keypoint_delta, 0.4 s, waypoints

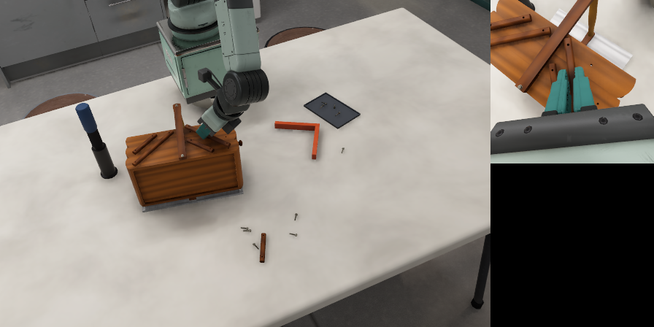R -155 739 865, -50 79 35, 57 0 82, 11. Camera 920, -5 70 71, 100 8 0

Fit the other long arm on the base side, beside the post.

R500510501506499507494499490
